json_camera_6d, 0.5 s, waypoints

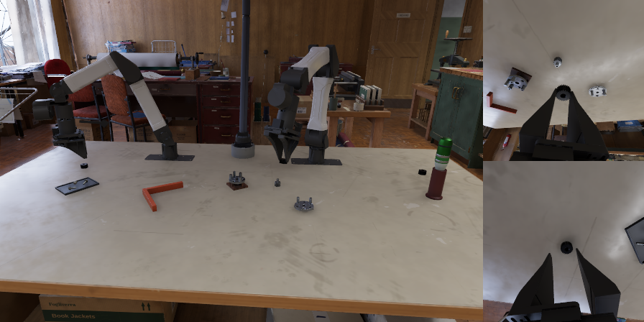R -599 -27 1296, 1 94 33, 39 30 -87, 44. L 139 -10 1103, -21 98 4, 78 20 -59, 25. Camera 476, 0 -94 -35
{"right": {"position": [-0.599, -0.027, 1.296], "rotation": [0.920, -0.138, 0.368, 0.393, 0.297, -0.870], "gripper": 0.044}, "left": {"position": [0.139, -0.010, 1.103], "rotation": [0.586, 0.090, 0.805, 0.782, 0.197, -0.592], "gripper": 0.025}}

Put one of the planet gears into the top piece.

{"right": {"position": [-0.599, -0.027, 1.296], "rotation": [0.919, -0.137, 0.368, 0.393, 0.297, -0.870], "gripper": 0.044}, "left": {"position": [0.006, -0.006, 1.137], "rotation": [0.744, 0.278, 0.607, 0.548, 0.267, -0.793], "gripper": 0.021}}
